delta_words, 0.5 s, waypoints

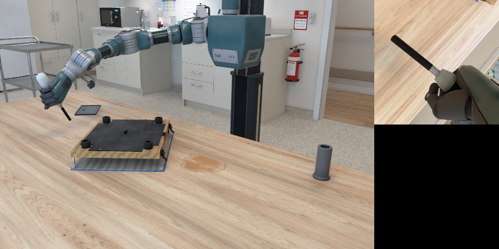R -542 339 1249, -91 40 -5, 24 45 -86, 0, tips 35 64 102, 20 38 67, 6 37 67, -10 33 63, -22 32 59. Base. Camera 472, 0 32 95, 100 1 0

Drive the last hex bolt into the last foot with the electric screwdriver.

R left 35 down 36 away 110 tipaway 10 cw 4 tipright 11t500500500i501508490m499508494r499509492l500508490 B500500500
